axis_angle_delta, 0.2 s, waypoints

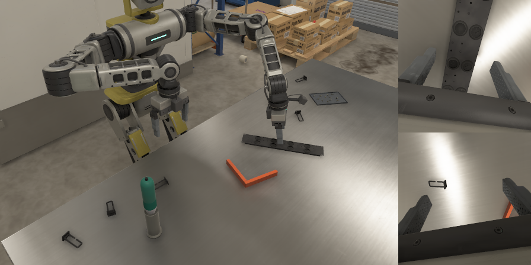R 390 -190 947, 0 0 -100, 0 100 0, 110. L 593 177 820, 18 10 -98, 51 -86 0, 84. Base. Camera 1062 -726 1590, -56 55 -62, 70 71 0

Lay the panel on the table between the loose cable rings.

right position: 0.1 0.0 0.0
left position: 0.0 0.0 -0.4; rotation: -0.48 0.71 -0.51 0.3; gripper: 7.9
base: 0.0 0.0 0.0
